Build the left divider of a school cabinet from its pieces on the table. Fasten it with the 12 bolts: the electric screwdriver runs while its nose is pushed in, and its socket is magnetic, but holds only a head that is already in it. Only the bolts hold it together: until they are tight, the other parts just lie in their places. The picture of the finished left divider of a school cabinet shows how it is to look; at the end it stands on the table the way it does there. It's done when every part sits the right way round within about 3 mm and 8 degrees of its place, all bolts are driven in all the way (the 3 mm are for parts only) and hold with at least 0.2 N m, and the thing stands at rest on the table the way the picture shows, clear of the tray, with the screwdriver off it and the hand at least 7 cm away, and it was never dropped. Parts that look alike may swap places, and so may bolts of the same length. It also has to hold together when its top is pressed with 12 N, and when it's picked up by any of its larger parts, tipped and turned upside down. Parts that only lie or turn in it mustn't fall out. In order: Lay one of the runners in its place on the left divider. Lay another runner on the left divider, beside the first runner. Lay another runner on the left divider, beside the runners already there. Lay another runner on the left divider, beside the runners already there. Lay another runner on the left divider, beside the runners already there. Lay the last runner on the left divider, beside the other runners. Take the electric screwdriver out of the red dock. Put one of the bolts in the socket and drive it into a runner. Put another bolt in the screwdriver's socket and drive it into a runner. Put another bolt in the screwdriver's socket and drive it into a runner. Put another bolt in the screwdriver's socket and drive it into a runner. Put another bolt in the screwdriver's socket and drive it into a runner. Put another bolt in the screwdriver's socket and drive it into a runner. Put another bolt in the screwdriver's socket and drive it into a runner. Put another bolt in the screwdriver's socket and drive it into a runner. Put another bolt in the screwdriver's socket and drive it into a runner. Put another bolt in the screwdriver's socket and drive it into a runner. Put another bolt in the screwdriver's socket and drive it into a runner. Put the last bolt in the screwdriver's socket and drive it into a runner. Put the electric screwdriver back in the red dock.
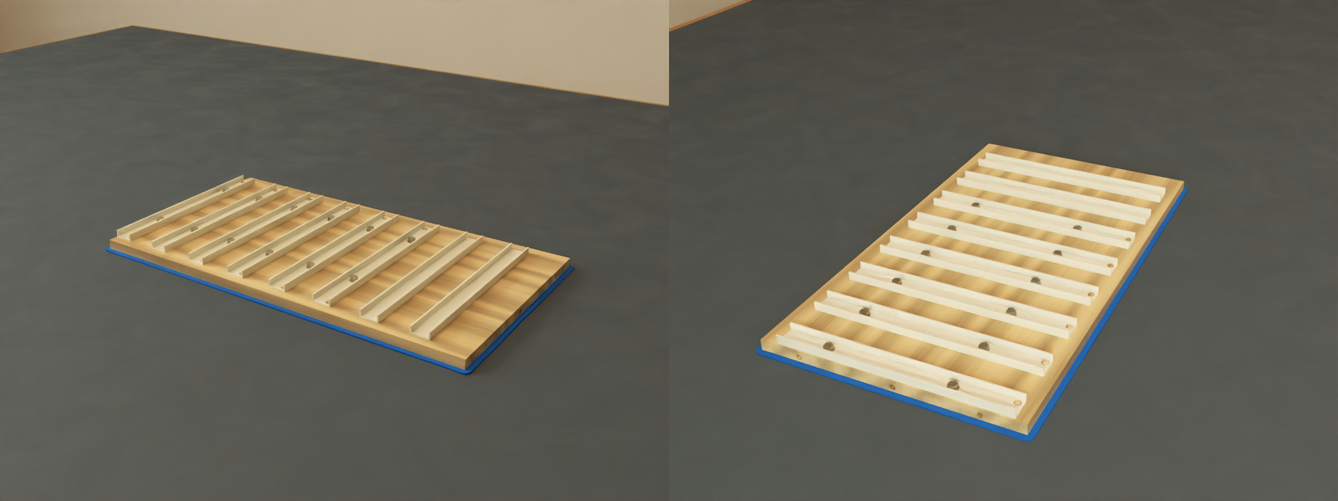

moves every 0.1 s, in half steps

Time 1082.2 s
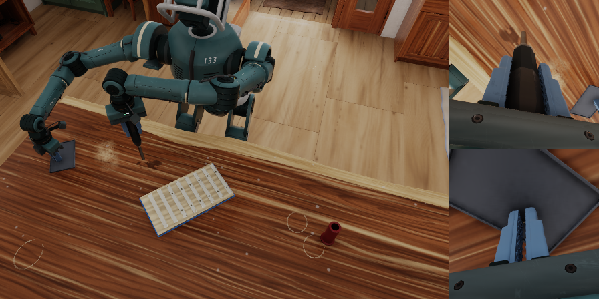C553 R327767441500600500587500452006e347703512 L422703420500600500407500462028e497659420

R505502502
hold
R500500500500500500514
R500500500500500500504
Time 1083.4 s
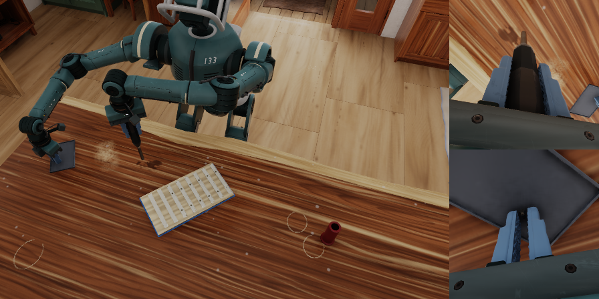C553 R326767438500600500587500451010e347704509 L422703420500600500407500463028e497659420

R495500494
hold
hold
hold
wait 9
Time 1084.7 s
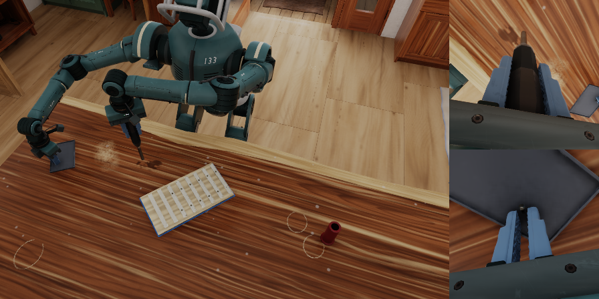C553 R325768438500600500587500451010e348704508 L422703420500600500407500463028e497659420

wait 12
R500500500500500500503
hold
R502502499500500500495
R503504501
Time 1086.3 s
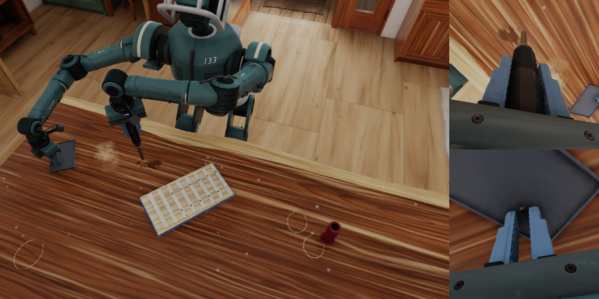C553 R325768437500600500587500451013e348704508 L422703420500600500407500463028e497659420

hold
hold
R500502500500500500494
hold
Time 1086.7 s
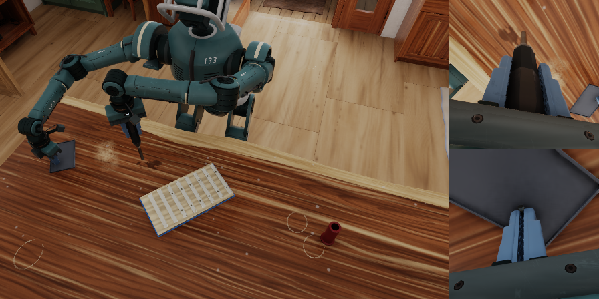C553 R326768437500600500587500452002e348704508 L422703420500600500407500463028e497659420

hold
hold
hold
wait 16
R500492500
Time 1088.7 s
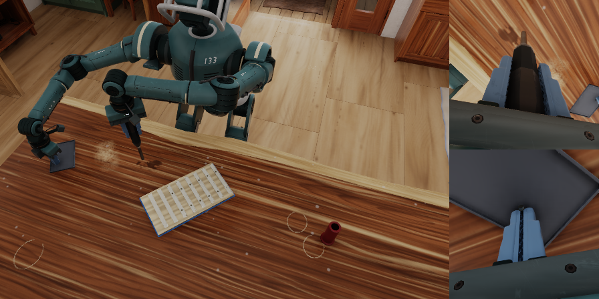C553 R326768437500600500587500451002e348704508 L422703420500600500407500463028e497659420

R503476501
R521460496497504495500
R552452487494514488500 L500498500498500501500
R580456481492524480500
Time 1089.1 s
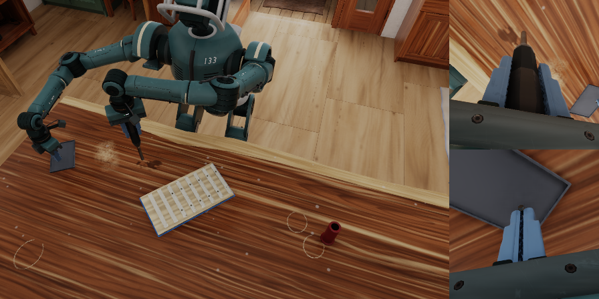C553 R333759436506600497584494445002e347702510 L422704420499600499407499463028e497659420

R600466480489536470500
R611474479488546459500
R615478475490552449500
R619480473493554443500
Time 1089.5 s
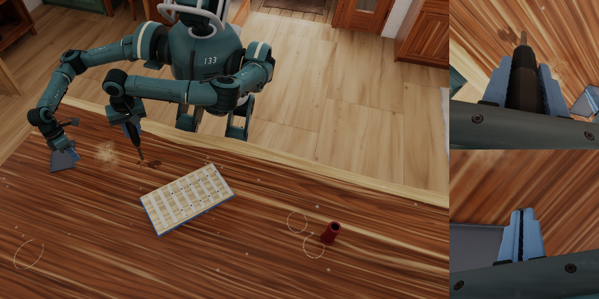C553 R354754432529595485559470425002e347703514 L422703420499600499407499463028e497659420

R622484476496554439500
R620488479501550436500
R613490480505548435500
R609490480509544435500
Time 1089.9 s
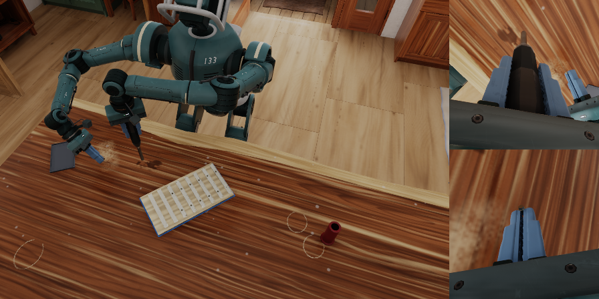C553 R380751427559574468509455411002e347706519 L422704420499600499407499463028e497659420

R611490479514540430500
R611492479517534428500e508532498
R609496480518530430500
R605496477518524435500
